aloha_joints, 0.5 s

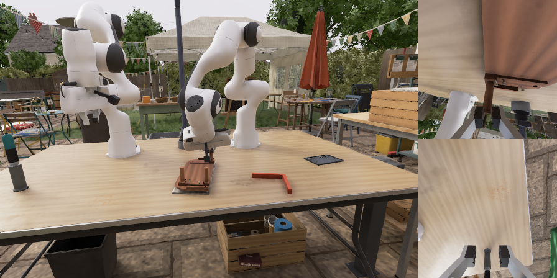R joints 26 -11 -22 140 -5 50 -66, 520 -329 270, 0 0 -100, 96 -28 0, 30. L joints 26 23 11 126 3 68 -156, 382 92 90, -54 26 -80, -24 -96 -15, 11. Camera 1301 -38 380, -96 13 -25, 14 99 -3
[0.462, 0.404, 0.183, 2.196, 0.057, 1.181, -2.720, 0.14, 0.455, -0.192, -0.385, 2.442, -0.088, 0.881, -1.155, 0.38]

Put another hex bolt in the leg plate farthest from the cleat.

[0.395, 0.245, 0.079, 2.332, 0.042, 1.227, -2.450, 0.14, 0.455, -0.192, -0.384, 2.442, -0.088, 0.881, -1.154, 0.38]
